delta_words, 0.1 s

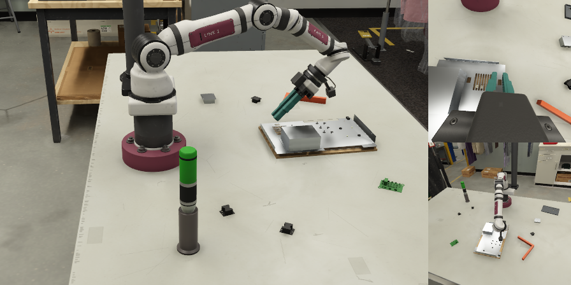R 196 688 1490, -66 74 -13, -18 1 98, 12. Camera 1496, 1 47 89, 100 -2 0

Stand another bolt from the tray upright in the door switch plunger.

R left 22 up 7 away 30 cw 2 tipright 1
